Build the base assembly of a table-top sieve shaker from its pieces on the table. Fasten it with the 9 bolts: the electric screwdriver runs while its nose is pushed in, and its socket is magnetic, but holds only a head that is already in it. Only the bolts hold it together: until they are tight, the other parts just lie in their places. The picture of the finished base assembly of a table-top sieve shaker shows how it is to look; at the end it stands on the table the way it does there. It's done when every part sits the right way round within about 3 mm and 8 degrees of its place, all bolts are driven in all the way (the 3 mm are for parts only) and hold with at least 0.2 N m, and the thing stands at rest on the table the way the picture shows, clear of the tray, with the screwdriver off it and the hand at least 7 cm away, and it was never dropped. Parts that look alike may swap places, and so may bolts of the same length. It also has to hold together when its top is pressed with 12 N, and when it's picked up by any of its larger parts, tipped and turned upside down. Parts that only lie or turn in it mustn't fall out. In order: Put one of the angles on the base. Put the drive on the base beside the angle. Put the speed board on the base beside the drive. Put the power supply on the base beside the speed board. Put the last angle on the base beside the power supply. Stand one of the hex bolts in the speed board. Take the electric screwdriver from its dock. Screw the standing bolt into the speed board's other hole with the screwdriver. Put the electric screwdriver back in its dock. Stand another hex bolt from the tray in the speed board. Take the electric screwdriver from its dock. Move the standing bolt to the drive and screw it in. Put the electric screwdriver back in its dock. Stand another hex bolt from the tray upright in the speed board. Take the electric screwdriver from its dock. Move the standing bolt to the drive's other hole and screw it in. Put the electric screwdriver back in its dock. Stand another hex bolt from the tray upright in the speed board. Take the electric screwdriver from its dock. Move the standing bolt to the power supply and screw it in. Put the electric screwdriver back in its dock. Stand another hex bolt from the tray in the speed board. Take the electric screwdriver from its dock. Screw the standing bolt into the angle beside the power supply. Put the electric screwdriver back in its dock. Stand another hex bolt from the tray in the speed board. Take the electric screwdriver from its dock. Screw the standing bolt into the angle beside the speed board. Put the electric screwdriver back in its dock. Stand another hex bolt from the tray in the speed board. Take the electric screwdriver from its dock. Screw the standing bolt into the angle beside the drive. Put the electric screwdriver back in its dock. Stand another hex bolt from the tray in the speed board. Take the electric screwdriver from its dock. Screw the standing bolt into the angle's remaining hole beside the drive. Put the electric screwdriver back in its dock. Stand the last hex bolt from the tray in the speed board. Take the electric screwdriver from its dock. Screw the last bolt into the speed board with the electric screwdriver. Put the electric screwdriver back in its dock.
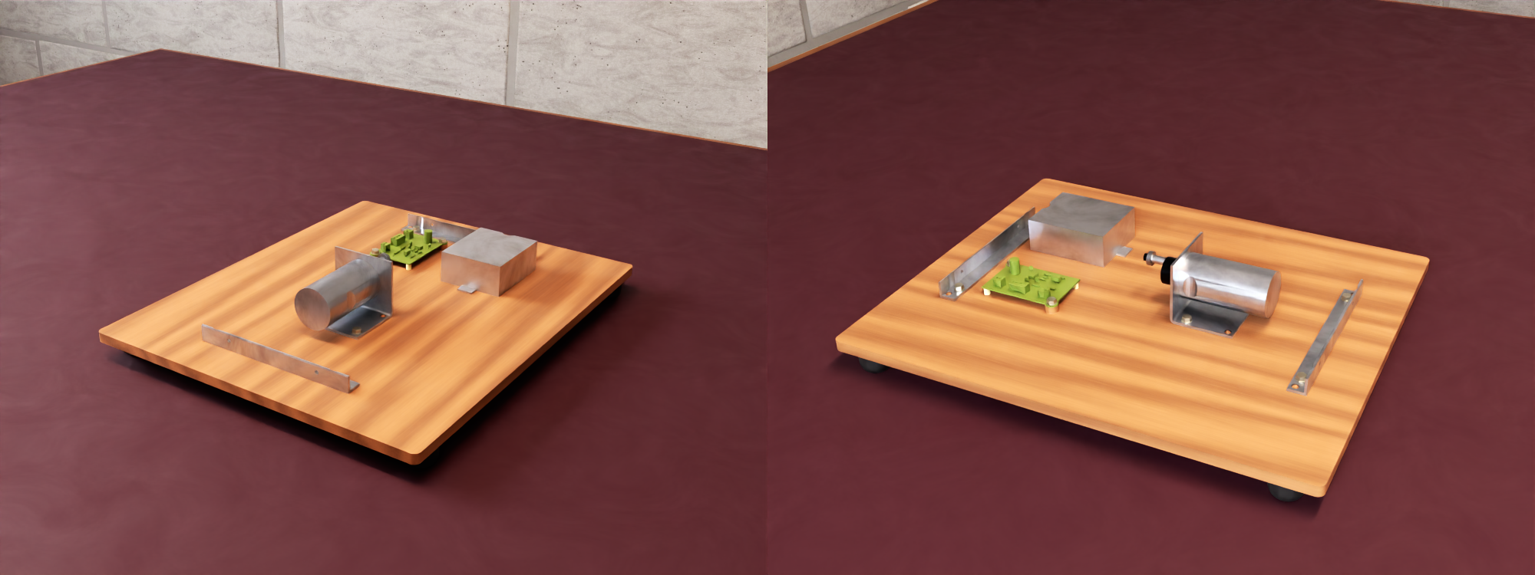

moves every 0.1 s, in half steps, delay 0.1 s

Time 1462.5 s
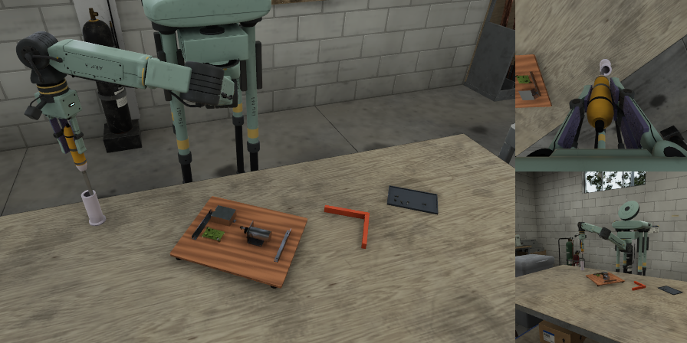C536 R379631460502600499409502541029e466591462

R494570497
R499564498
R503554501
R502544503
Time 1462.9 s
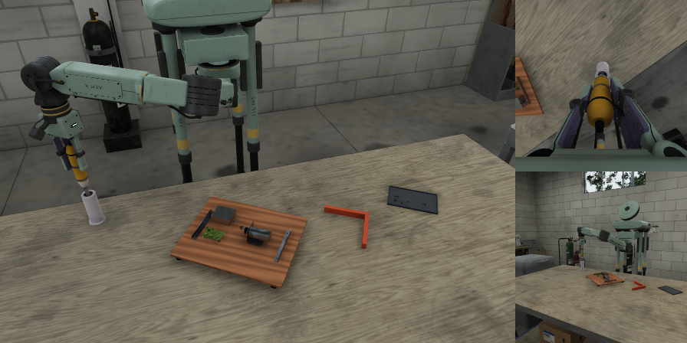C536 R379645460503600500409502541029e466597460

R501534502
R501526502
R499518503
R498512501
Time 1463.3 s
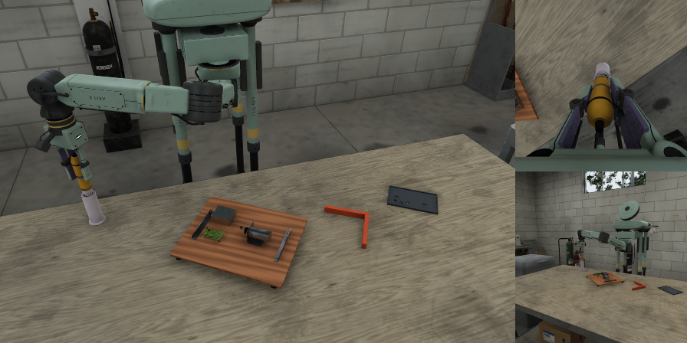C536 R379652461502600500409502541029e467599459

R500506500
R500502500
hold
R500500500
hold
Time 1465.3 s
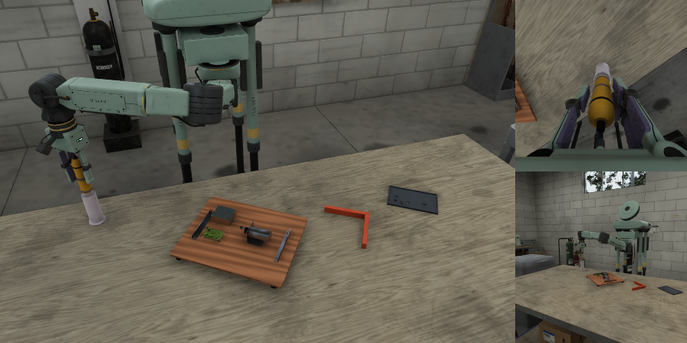C536 R379653460502600500409502541047e467600458

hold
hold
hold
R500494500
R500484500
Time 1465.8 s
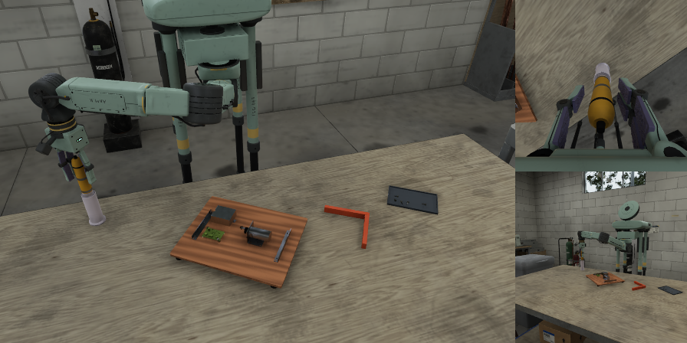C536 R379653460502600500409502541056e467600459

R500468500
R501454497
R500438500
R501426502
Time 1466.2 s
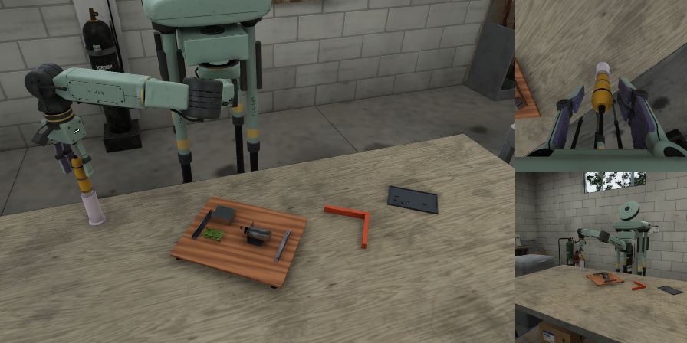C536 R379643460502600500409502541056e467595460

R507428501500496500500
R516436496499492498500e506476510
R536454491502482499500
R556472485502472499460
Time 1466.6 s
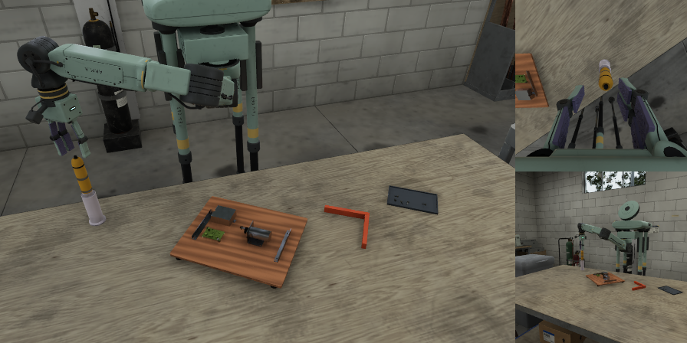C536 R384629459502600500405502532056e469590463

R579492478503464498460
R594506475504456500460
R601518471504452500461
R601522471504450500500
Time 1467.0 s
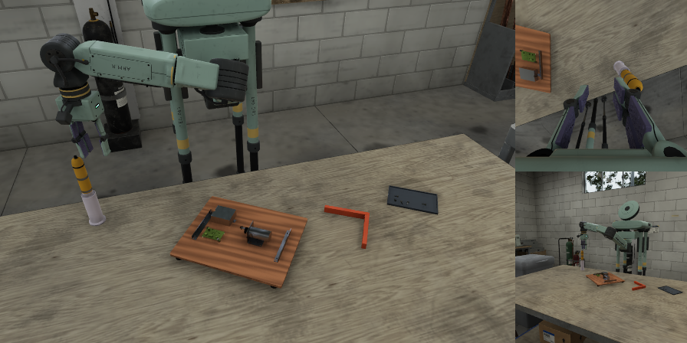C536 R404630453502600503400502500028e488589465

R598522470505450502500
R596518471505450502500
R594518472504452500500
R599518472504450500500e579514538
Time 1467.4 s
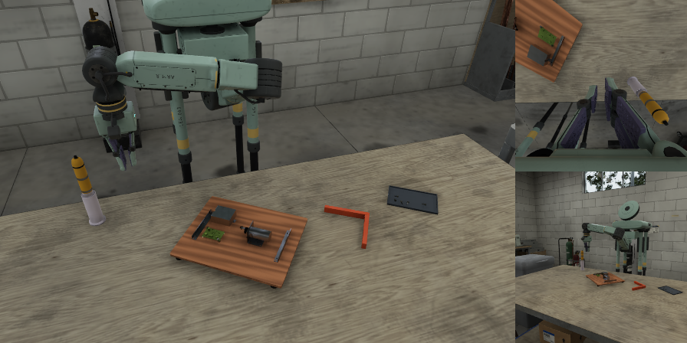C536 R423634447499600507406501467012e507590472

R601516471503452501500
R603516471504452502500
R603516474504450502500
R605520478504450502500
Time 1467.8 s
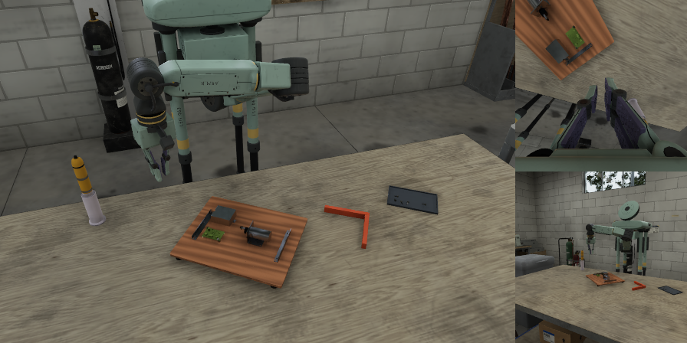C536 R448638440493599508428501431012e525594482

R600520478501454502500
R596522475501454502500
R579532478501460502500e541522539
R561548482501470502500
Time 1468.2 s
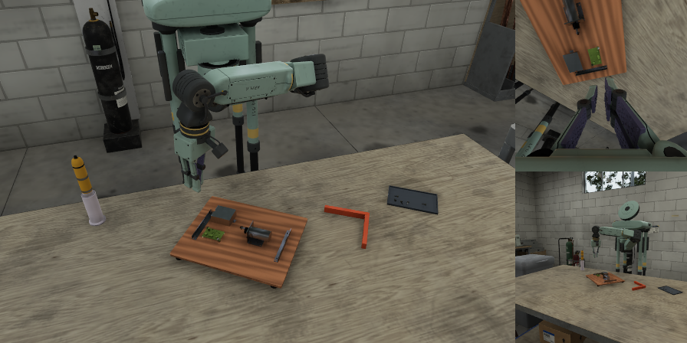C536 R465643435489599506451500413012e536597493

R540570486500480500500
R524586493500490500500
R512596498500496500500
R508600498
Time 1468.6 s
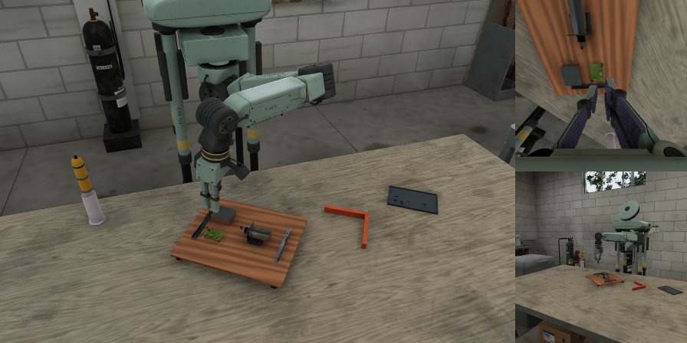C536 R472661433488599506460501408012e541605495

R506592499
R504578500
R504554500
R500532500
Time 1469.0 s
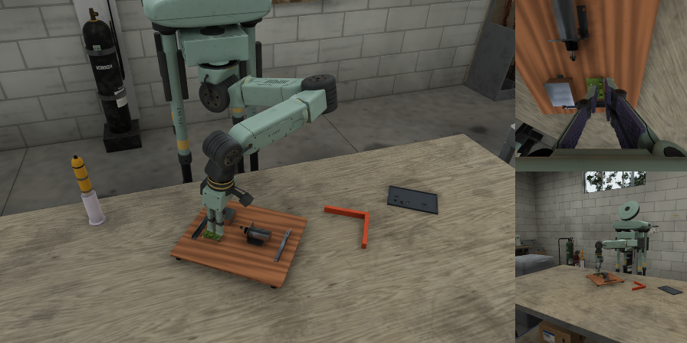C536 R473679433488599506460501408012e543613495

R500514500
hold
hold
hold
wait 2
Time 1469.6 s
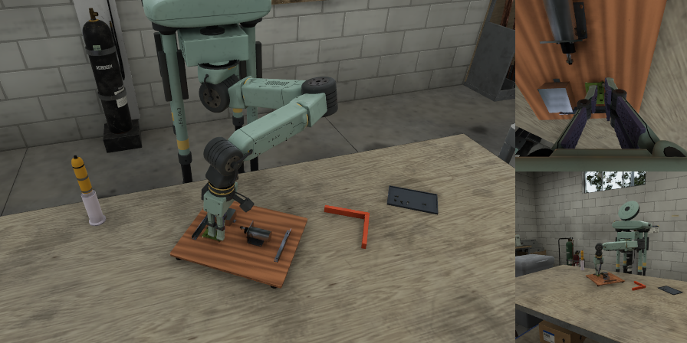C536 R473680433488599506460500408012e543613494

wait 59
R500502500
R503508498
R507512496
R509514495
R507512496e504514500
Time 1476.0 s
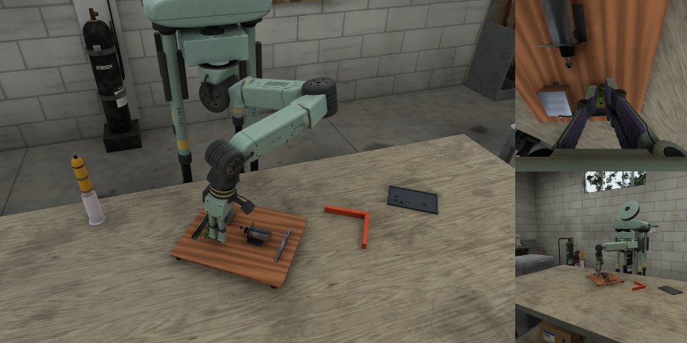C536 R474683432488599506460500408012e543614495

R505512497
R502512499
R500510500
R498508501
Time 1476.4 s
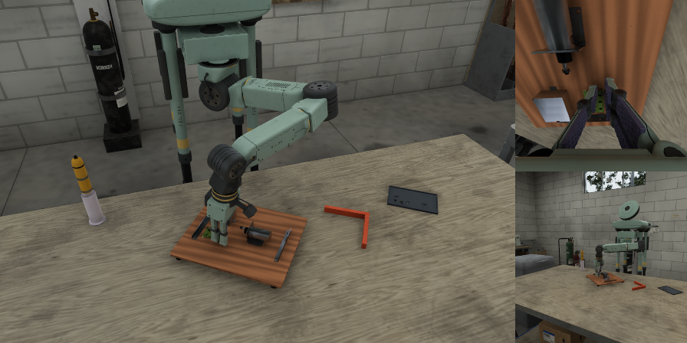C536 R475684432488599505460500408012e544616494

R498508501
R498506501
hold
hold
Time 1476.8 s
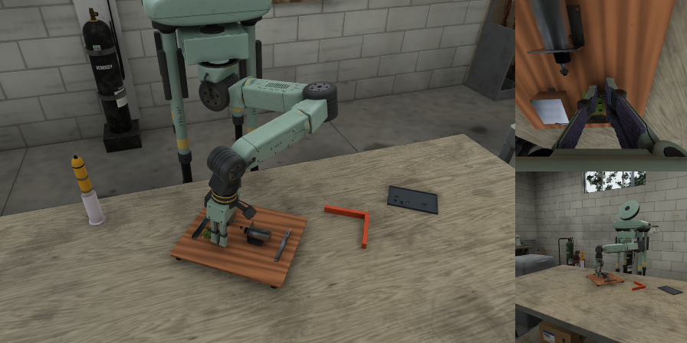C536 R474685432488599506460500408012e544617494

R500500500500500500495
hold
hold
hold
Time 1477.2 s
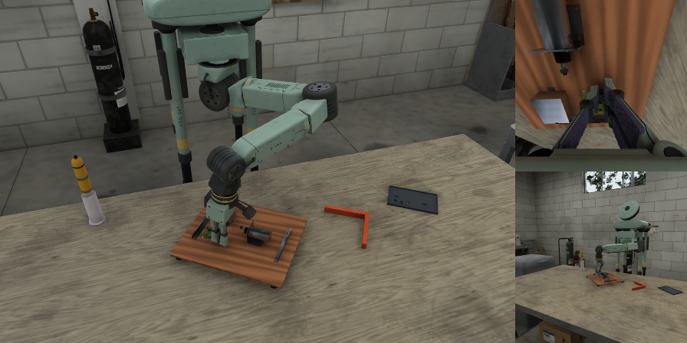C536 R474685432488599506460500408006e544617494

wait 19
R499498498
R499494498
R499492498
R499490498
R499490498
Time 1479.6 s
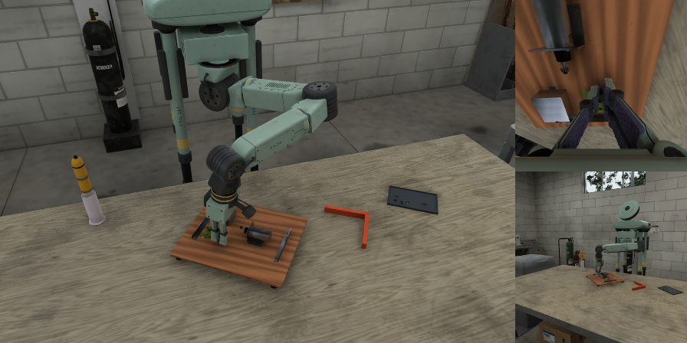C536 R474684432488599506460500408006e543616494

R498492501
R498494501
hold
R500498500
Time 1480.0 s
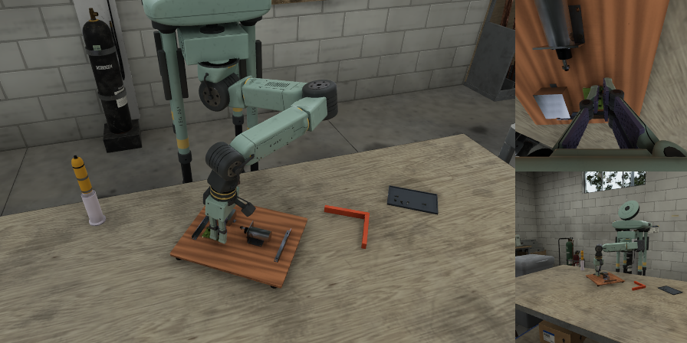C536 R474682432488599506460500408006e543615494

hold
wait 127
R500496500
R502490499499500498500
R504480495499500494500
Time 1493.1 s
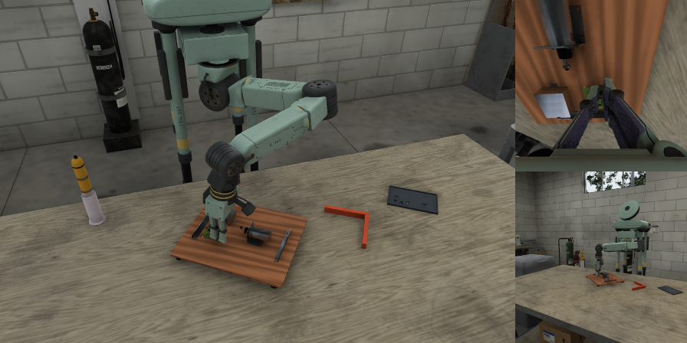C536 R474682432488599505460500408006e543615494

R508472491495500487500
R520466482491498475500
R532466471485498462500
R545470454481498454500
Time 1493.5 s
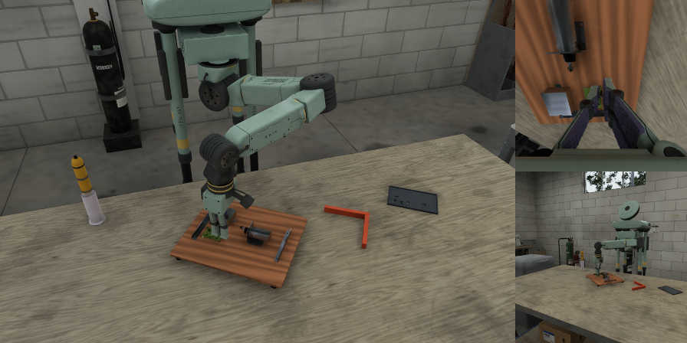C536 R477675429502600500461501408006e539605492

R557478438478496446500e457470465
R564488431479496443500e455490457
R566496430479496443500
R572500429476496442500
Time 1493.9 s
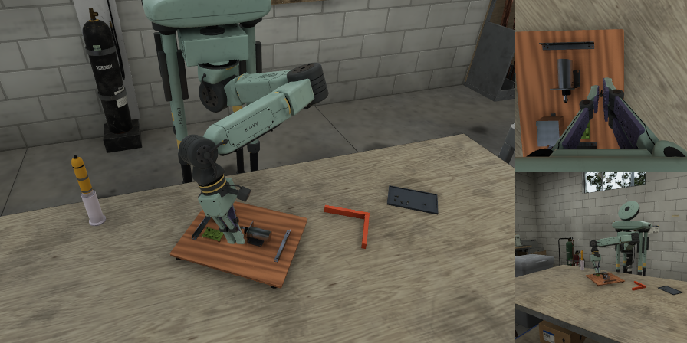C536 R489672415540590485464501407006e529599483

R570508433479498447500
R559524441485500458500
R543536455488500470500
R529544470492500482500
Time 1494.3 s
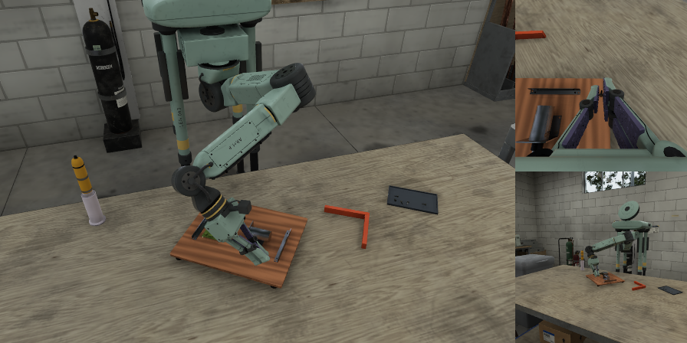C536 R503675402568569476466501406006e520601475

R516542484497500490500
R508532493
R500520500
R498508501
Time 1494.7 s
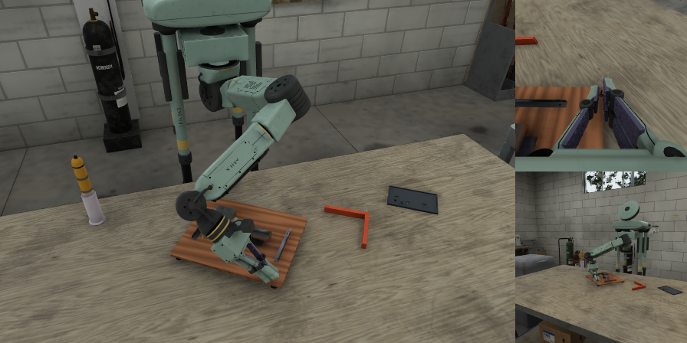C536 R506682398573563474466501406006e519605473

hold
hold
hold
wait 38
R500504500
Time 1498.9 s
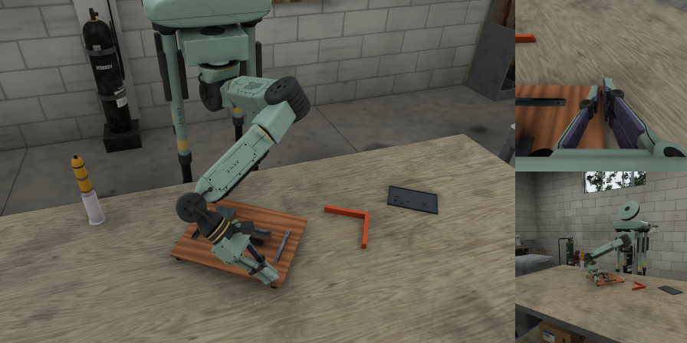C536 R506683398573564474466501406006e519605473

R499510498
R497512499
R498510501
R501508502
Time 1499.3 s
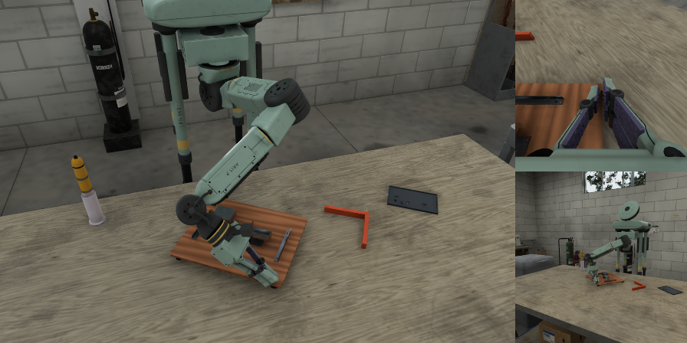C536 R505685398573563474466501406006e519607472

R502506499
R502506499
hold
R499502498
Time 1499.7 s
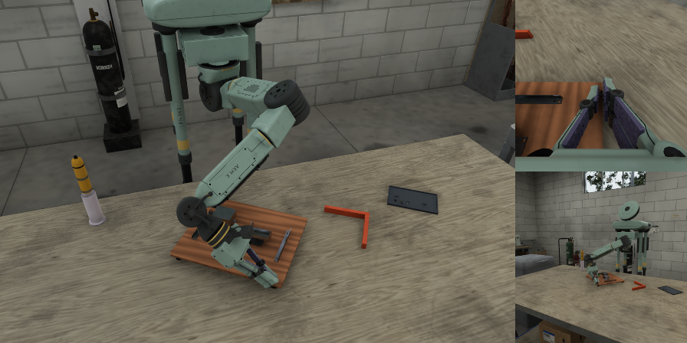C536 R506686398573564474466501406006e519607472

R500502500500500500508
R500502500
hold
hold
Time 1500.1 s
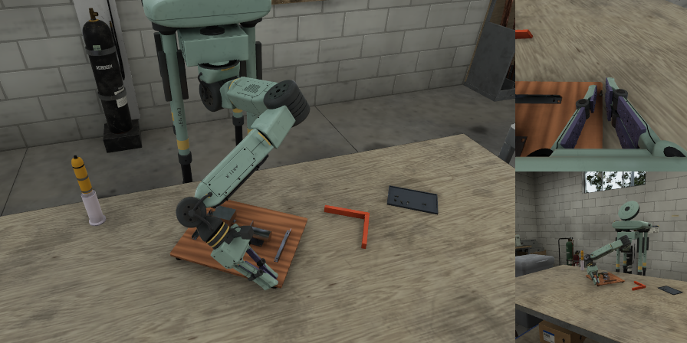C536 R505686398573563474466501406014e518608471

hold
R498502501496500489500
R497502502490500474500
R492502502487500466500
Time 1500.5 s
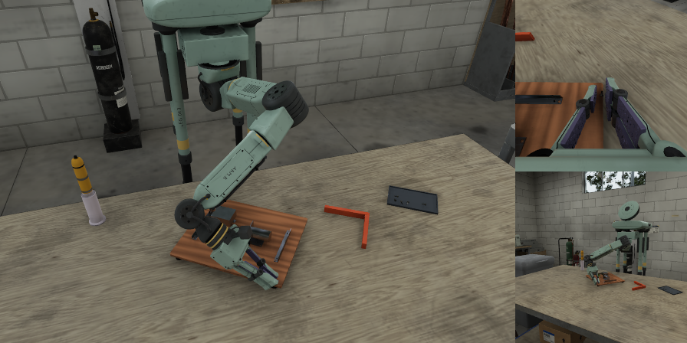C536 R505686398580552471466500406014e515608469

R492502502486500464500
R495500503490500474500
hold
R500498500500500496500
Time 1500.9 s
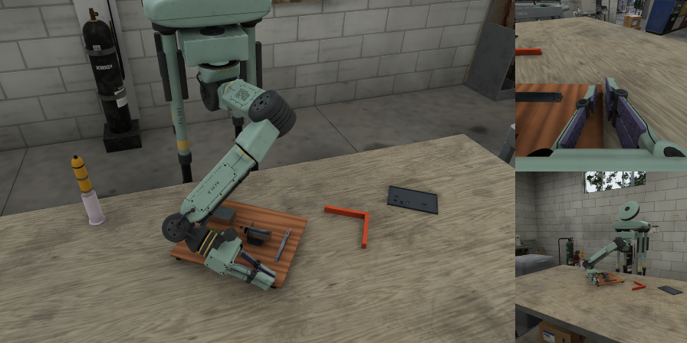C536 R504687399587538468466500406014e509611465

hold
hold
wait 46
R502502499
R503504498
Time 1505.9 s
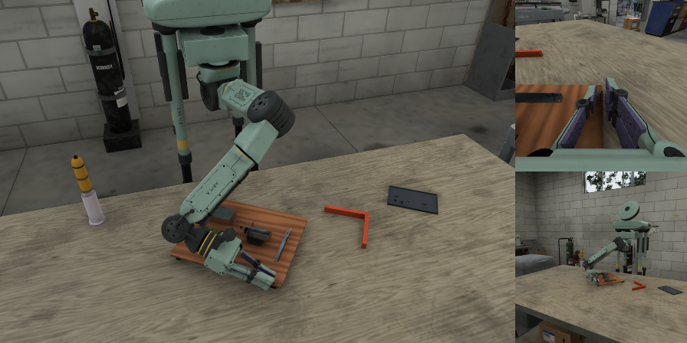C536 R504686399587537468466500406014e508612465

hold
hold
R500500500500500500486
hold
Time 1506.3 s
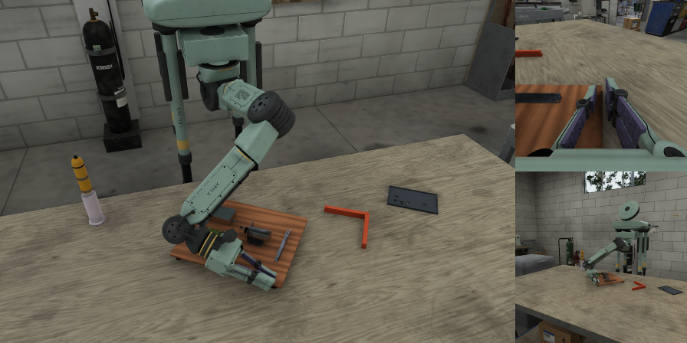C536 R505687399587537468466500406014e508612464

hold
hold
hold
hold
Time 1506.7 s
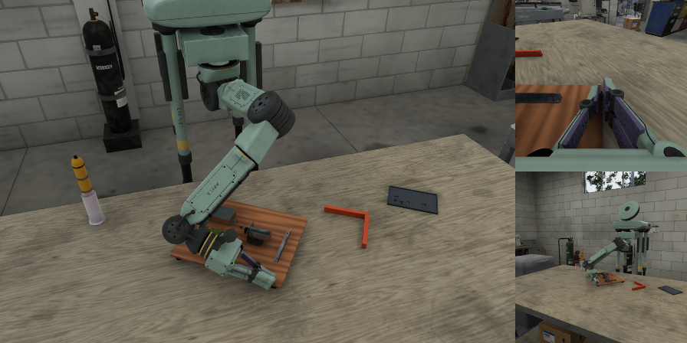C536 R505687399587537468466500406006e508612464

hold
hold
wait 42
R500498500
R501494502
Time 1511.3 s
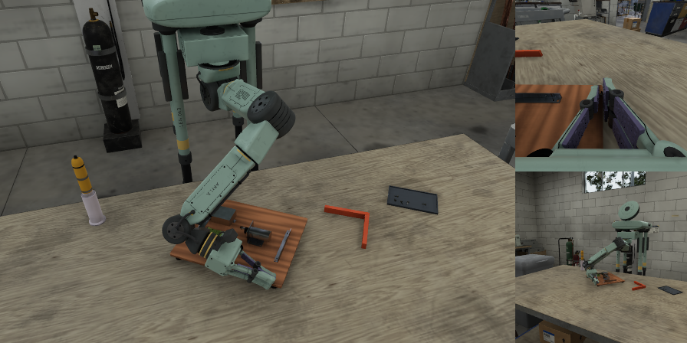C536 R505687399587537468466500406006e508612464

R501488502
R501482502
R498474501503500505500
R495466503504500511500
